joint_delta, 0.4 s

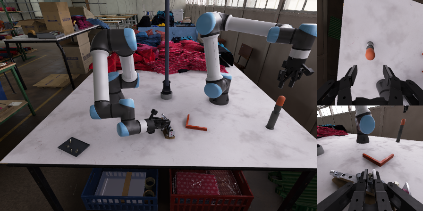R joints 9 35 106 78 27 25, 441 -7 69, -54 82 -21, 83 55 1, 11. L joints -54 -15 111 96 90 -39, 394 647 295, 0 0 -100, 26 -97 0, 60. Camera 1267 -17 686, -85 -3 -52, -3 100 -1

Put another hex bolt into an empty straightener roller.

R500507502509500500497
